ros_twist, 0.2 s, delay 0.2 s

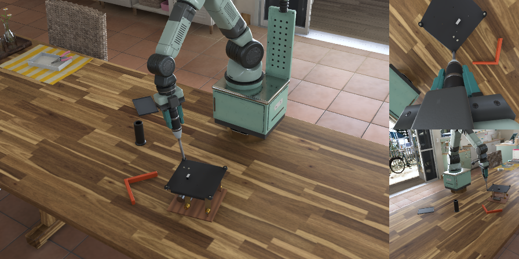R 429 -77 272, 0 18 -98, 88 -47 -9, 37. Camera 1577 808 1263, -67 -47 -58, -55 83 -4

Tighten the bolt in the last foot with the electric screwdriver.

twist: {linear: {x: 0.000, y: 0.002, z: -0.015}, angular: {x: 0.00, y: 0.00, z: 0.00}}
gripper: {position: 0.027}
